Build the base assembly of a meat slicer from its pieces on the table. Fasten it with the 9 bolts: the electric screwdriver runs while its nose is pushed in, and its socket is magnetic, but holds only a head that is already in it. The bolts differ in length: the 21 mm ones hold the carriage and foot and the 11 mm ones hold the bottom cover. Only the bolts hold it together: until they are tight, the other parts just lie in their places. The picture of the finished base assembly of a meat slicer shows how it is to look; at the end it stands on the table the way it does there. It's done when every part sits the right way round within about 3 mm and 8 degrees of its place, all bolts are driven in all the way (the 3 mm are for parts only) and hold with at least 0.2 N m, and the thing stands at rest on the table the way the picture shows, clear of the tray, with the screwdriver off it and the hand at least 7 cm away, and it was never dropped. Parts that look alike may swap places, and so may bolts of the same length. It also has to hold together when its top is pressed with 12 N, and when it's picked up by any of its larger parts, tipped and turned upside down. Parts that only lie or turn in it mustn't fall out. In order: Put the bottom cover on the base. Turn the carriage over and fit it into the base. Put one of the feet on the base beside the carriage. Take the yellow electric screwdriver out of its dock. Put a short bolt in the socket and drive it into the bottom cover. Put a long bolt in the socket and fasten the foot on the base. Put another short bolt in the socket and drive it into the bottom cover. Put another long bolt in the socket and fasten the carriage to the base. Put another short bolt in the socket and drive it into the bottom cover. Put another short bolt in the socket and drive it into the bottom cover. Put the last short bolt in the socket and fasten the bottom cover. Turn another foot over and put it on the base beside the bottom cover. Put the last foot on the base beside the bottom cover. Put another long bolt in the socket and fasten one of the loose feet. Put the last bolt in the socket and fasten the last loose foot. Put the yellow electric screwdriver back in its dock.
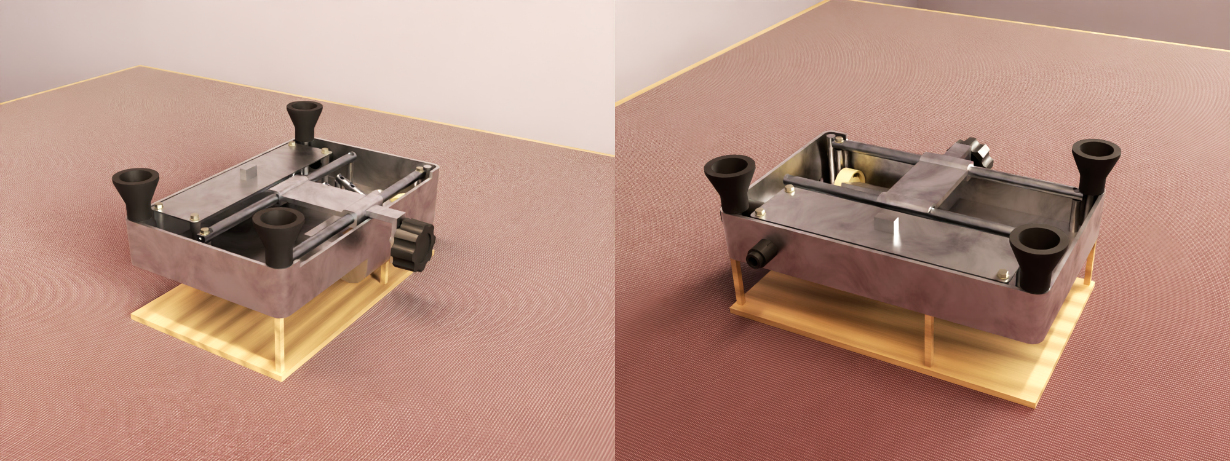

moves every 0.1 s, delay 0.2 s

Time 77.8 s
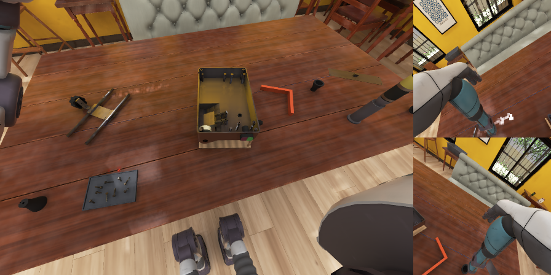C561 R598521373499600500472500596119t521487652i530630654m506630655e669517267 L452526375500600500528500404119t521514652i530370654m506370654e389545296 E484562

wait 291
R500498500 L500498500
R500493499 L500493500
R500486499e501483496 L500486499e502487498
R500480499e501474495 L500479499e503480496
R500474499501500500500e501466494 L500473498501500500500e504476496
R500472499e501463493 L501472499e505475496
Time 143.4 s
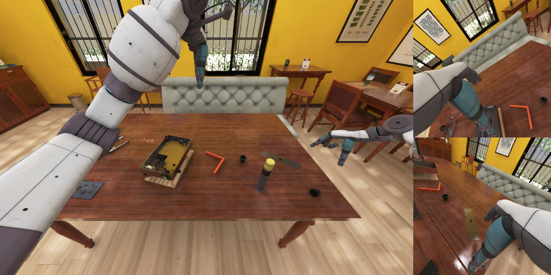C538 R650625374476597493454495589083t521486652i522625654m509555593e664569245 L494536388500600500500500400119t521513652i530370654m506370654e418559324 E500538

R470534528504488495500e481508536
R472529527504489495500e481505534
R474524525504489495500e481502532
R476519524505490495500e482500529
R480515522505491494500e484498526
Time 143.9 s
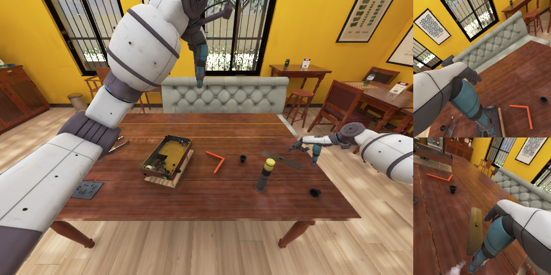C538 R635645389484599495435493576083t521486652i522625654m509555593e654575265 L494536388500600500500500400119t521514652i530370654m506370654e418558324 E500538

R483512518504492494500
R485509516503492495500e487497520
R488506514503494496500
R491504511502495497500
R494503507501497497500e494497509
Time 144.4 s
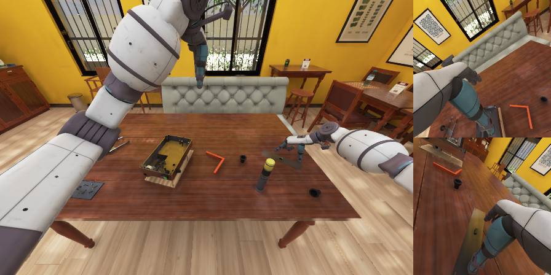C538 R624653401494600500422495562083t521486652i522625654m509555593e644574280 L494536388500600500500500400119t521514652i530370654m506370654e418559324 E500538

R496501505501498498500
hold
hold
hold
hold
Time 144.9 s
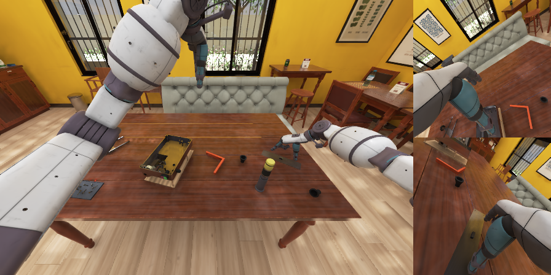C538 R622654404497600502419496559083t521486652i522625654m509555593e642574283 L494536388500600500500500400119t521514652i530370654m506370654e418558324 E500538

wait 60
Ri499499500
Rt500503501i499496500
R500501499t500507501i500493500
Rt500510501i500493499
Rt500511501i500493499
Rt500510500i500493499
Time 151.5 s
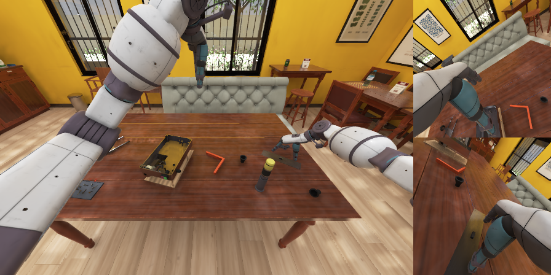C538 R622654404497600502419496559074t522491653i521617656m509555593e642574282 L494536388500600500500500400119t521514652i530370654m506370654e418559324 E500538

Rt500511500i500492500
Rt500511500i500490496
Rt500509499i501489491
Rt500510493i502490485
Rt502511486i503491484
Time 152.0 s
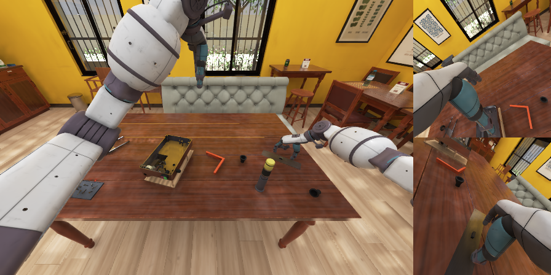C538 R622654404497600502419496559050t522508653i522603653m509555593e642574282 L494536388500600500500500400119t521514652i530370654m506370654e418558324 E500538

Rt502510483i502491490
Rt502507486i502491496
Rt500507492i501492499
Rt500508497
Rt500507500i500499500
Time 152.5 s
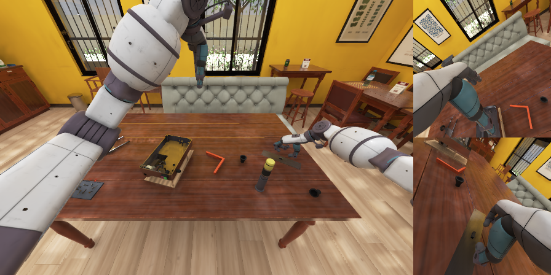C538 R622654404497600502419496559028t524523636i525588635m509555593e642574282 L494536388500600500500500400119t521514652i530370654m506370654e418558324 E500538

Rt500500501i500497499m500500499
Rt501506498i502490497m500499496
Rt501510496i502486495
Rt501511496i502490496m500500496
Rt500499501i499508503m500500503
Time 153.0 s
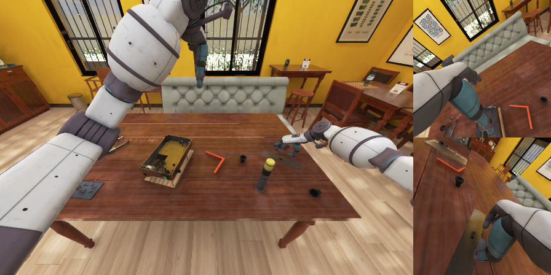C538 R622654404497600502419496559017t524530634i526580634m509554591e642574282 L494536388500600500500500400119t521514652i530370654m506370654e418558324 E500538

Rm500500503
R499501499i498510504m500500503
R499502498m500501502
R499503498
R499503498m500500501
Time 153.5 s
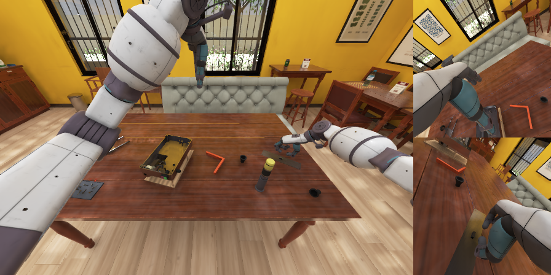C538 R622654404497600502419496559013t525534633i526582635m509554592e642574282 L494536388500600500500500400119t521514652i530370654m506370654e418558324 E500538

R498502498
R498502498
R498502499
R499502499
R499502498
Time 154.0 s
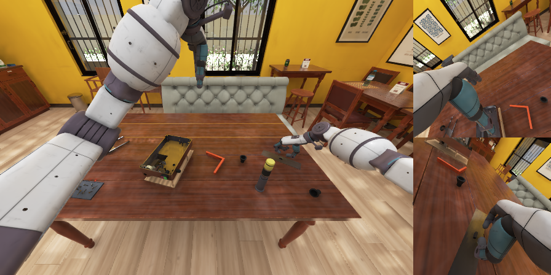C538 R621656402497600502419496559015t525533633i526583635m509554593e643574281 L494536388500600500500500400119t521514652i530370654m506370654e418559324 E500538

R499503498
R498503498
R498503498
hold
R499502498500499500500
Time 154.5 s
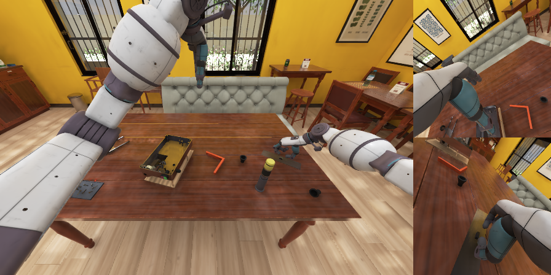C538 R620657402497600502419496559015t525533633i526583635m509554593e643575280 L494536388500600500500500400119t521514652i530370654m506370654e418558324 E500538

R499502498
R499504498
R499505499
R499506499
R499507500
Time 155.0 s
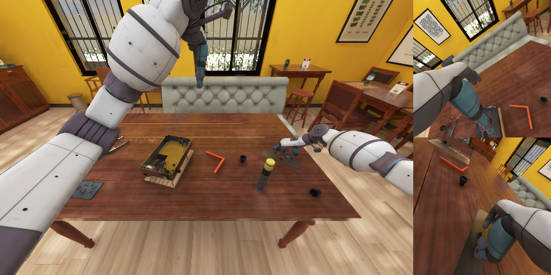C538 R620658401497600502419496558015t525533633i526583635m509554593e643575280 L494536388500600500500500400119t521514652i530370654m506370654e418558324 E500538

R500508500
R500509500
R500507500
R499505500
R499503500
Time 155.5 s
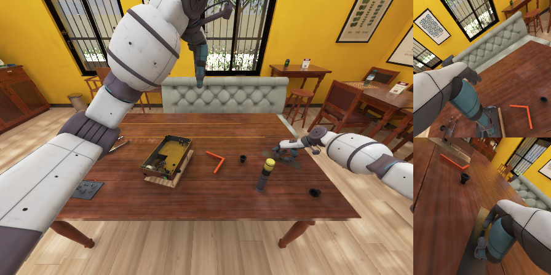C538 R620662401497600502419496558015t525533633i526583635m509554593e642577280 L494536388500600500500500400119t521514652i530370654m506370654e418558324 E500538

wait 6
R500501500
hold
hold
R500502500
hold
Rt499500501
hold
hold
Re497511497
hold
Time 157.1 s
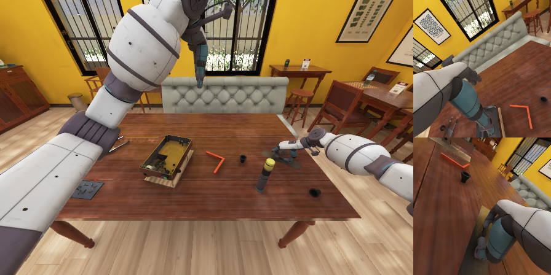C538 R619663401497600502419496558014t524534633i526583635m509554593e642578281 L494536388500600500500500400119t521514652i530370654m506370654e418559324 E500538

hold
hold
hold
hold
hold
hold
Rt501500500
hold
hold
hold
hold
hold
hold
Rt500500501
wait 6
Rt500501500i500498500
Rt500504500i500495500
Ri501495500
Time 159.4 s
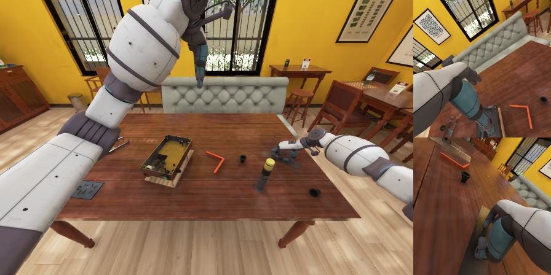C538 R619663401497600502419497558014t524534633i526583635m509554593e641581280 L494536388500600500500500400119t521514652i530370654m506370654e418559324 E500538

Rt500504500i500495500
Ri500495500
hold
Rt500502500i500496500
Rt500503500i500501500
Rt500501499i500498499m500500499
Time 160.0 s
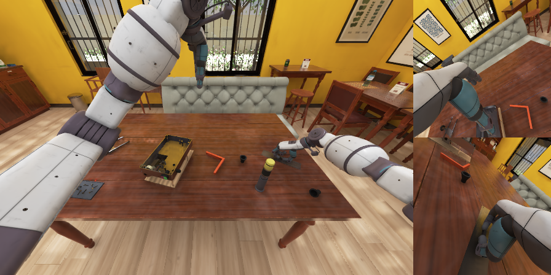C538 R619663401497600502419496558005t524539633i527575635m509554593e641581280 L494536388500600500500500400119t521514652i530370654m506370654e418559324 E500538

Rt501503498i501495498m500500496
Rt501506497i502491496
R501501500m500500496
Rt501508498i502491497m500500496
Ri501492497m500500496
Rm500500496
Rm500500496
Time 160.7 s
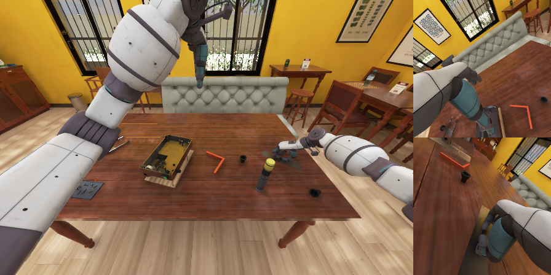C538 R619664401497600502419496558003t524540632i527574634m509554588e641581280 L494536388500600500500500400119t521514652i530370654m506370654e418559324 E500538

Rt501507497i501491496m500500496
Rm500500496
hold
Rm500501498
hold
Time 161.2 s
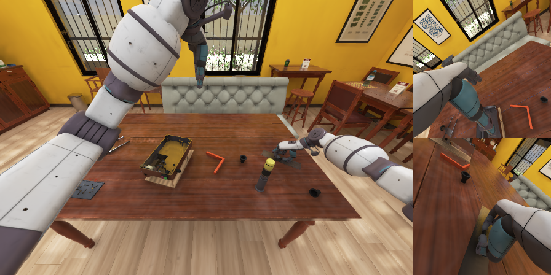C538 R619663401497600502419496558003t524540633i527574635m509554581e641581280 L494536388500600500500500400119t521514652i530370654m506370654e418559324 E500538

Rm500501499
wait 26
L498502501
R502500500 L494504501e489498497
R502497499 L487508502500501500500e477496494
R501493499t501508497 L480511503500502500500e467495491
R500488500i502491497 L471517503500503500500e455494486
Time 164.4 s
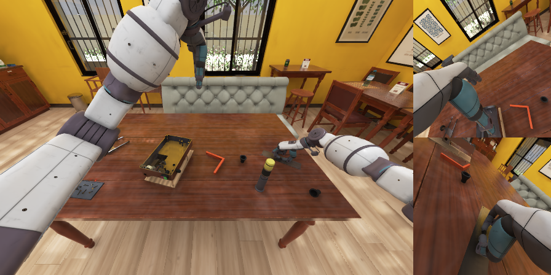C538 R619664401497600502419496558003t524541632i527573635m509556579e641581280 L493537389500600500500500400119t521514652i530370654m506370654e417559324 E500538

R499481501t501509496i502491496 L464520503500504500500e444488479
R494478502500501500500t501509496 L459523503500504499500e441488474
R486477503500503500500 L456524502500504499500
R478479505500505500500 L455525501500505499500e458513475
R470479508500507500500 L456526502499505499500
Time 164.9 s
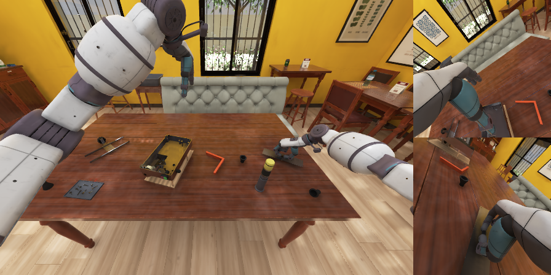C538 R619657401497600502419496559002t524541633i528572636m509556579e643578279 L478546390499600500495500400119t521514652i530370654m506370654e393554315 E500538

R462480510500508501500 L457525501499504499500
R455482510500509501500 L457525500500504499500
R452483509500510500500e498490507 L456526498500504500500e467513470
R451484507501510500500 L455526497500504500500
R451484507501510500500 L456525497500504500500e473517470
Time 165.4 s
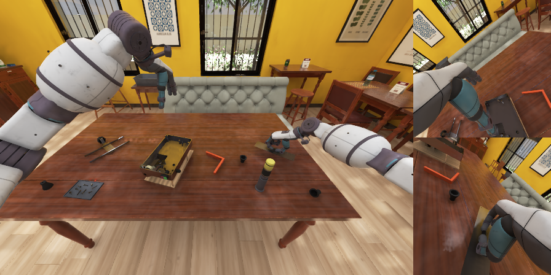C538 R602646405497600502427496568002t524541633i528572636m509556579e644574279 L455558390500600500486500401119t521514652i530370654m506370654e374561302 E500538

R450487505500510500500 L456526496500504500500
R450486506500510501500 L457526496500504500500
R450488505500511501500e489493515 L457524495500504500500
R450487504501511500500 L463521494500503500500
R449487502501511500500 L469517494500503500500
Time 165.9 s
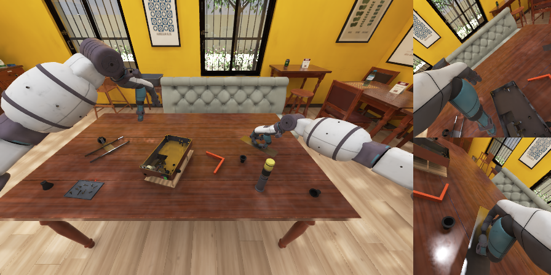C538 R577639408498600502441497581002t524541633i528572636m509556579e641570285 L432572389500600500479500402119t521514652i530370654m506370654e360569286 E500538

R449488500500511500500 L478512495
R449488499500511500500e481499519 L486507497500501500500
R448487498500511500500 L493504499
R447487497500511500500 L498502500
R448488496500511500500t502509496
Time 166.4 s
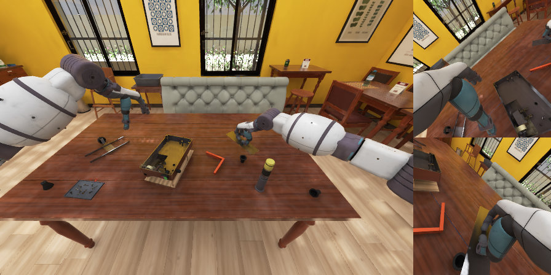C538 R548632409498600503460496592002t524541633i528572636m509556579e631569296 L418580386500600500475500403119t521514652i530370654m506370654e351570274 E500538

R448488495500511500500e472501522
R448487493500512500500
R449486492501512499500
R449488490500511499500e465501522
R449489489500511499500
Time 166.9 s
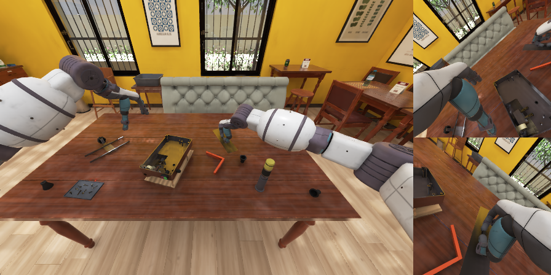C538 R523627407498600503478497597002t524541633i528572636m509556579e619570305 L417580386500600500475500403119t521514652i530370654m506370654e351570274 E500538

R450491487500512500500e460500521
R450494485500512500500
R450496484500512499500
R450500483500512499500e453504517
R450501482500512499500
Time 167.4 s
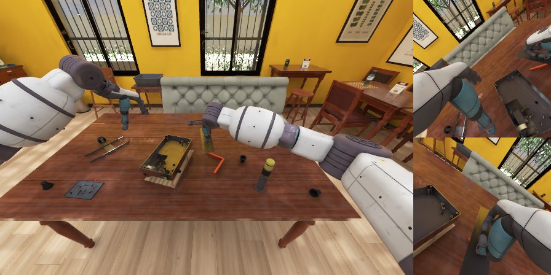C538 R495621400499600504501496600002t524541633i528572636m509556579e595572317 L417580386500600500475500403119t521514652i530370654m506370654e351570274 E500538

R451503481500512499500
R454506480500511500500e451507509
R457509481500511500500
R465512484500509499500
R472517486499507499500
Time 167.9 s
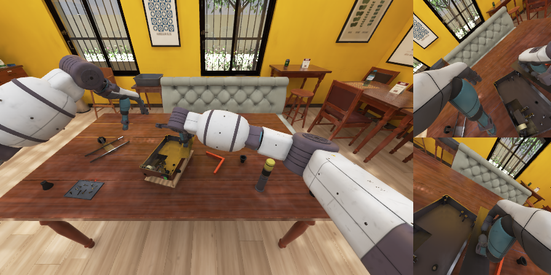C538 R470623390500600504522497597002t524541633i528572636m509556579e571575322 L417580386500600500475500403119t521514652i530370654m506370654e351570274 E500538

R482516491500505499500
R490514495500503500500e488505500
R496510498
R500506500
R500503500
